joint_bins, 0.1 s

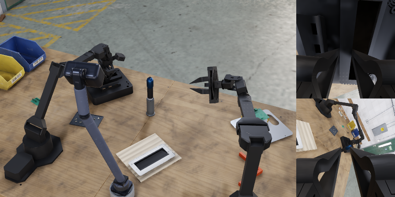R joints 22 2 93 70 68 32, 403 -143 330, 1 94 -34, 50 29 82, 18. L joints 6 43 54 0 83 -32, 605 417 65, 0 0 -100, 61 79 0, 22. Camera -810 -521 1282, 70 34 -63, 42 -91 -2

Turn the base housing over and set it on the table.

128 128 128 128 128 128 69 128 126 131 128 127 127 66
